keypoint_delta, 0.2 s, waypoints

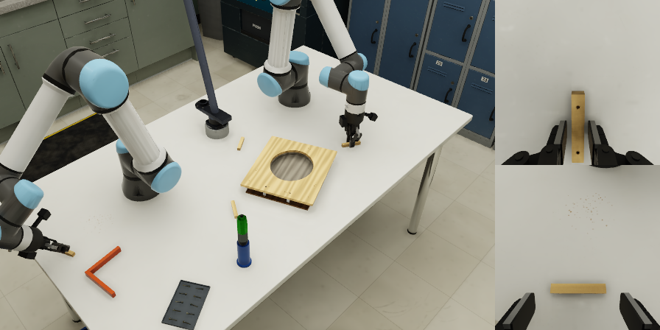R -641 1138 968, 23 82 53, 92 0 -40, 85. L 382 1175 1513, 1 100 -1, 22 -1 -98, 23. Camera 1202, -2 65 76, 100 3 0

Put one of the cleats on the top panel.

R500500500 L500500500496501520504500481
